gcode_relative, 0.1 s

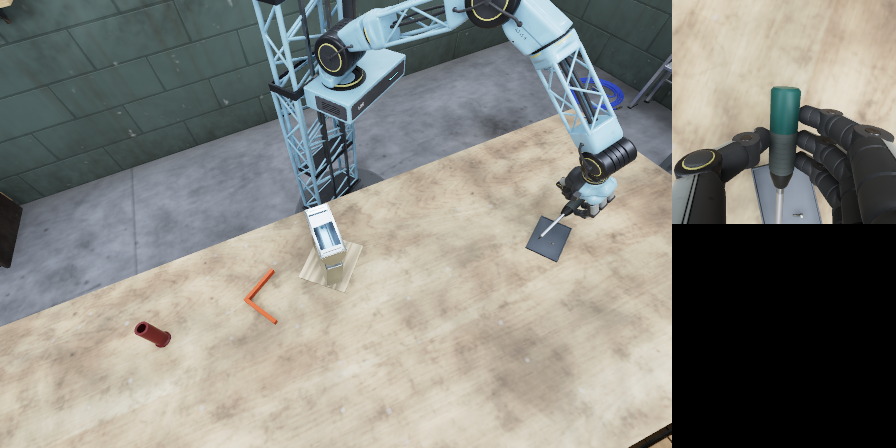R 901 100 88, 9 37 -93, 97 -24 0, 25, tips 0 -26 175, 30 23 178, 0 23 178, -30 22 178. Base. Camera 770 -830 970, -42 39 -82, 78 62 -10

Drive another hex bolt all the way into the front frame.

G91 G1 X-0.2 Y-5.0 Z2.0 A0.0 B-0.5 C-0.5 S10.7
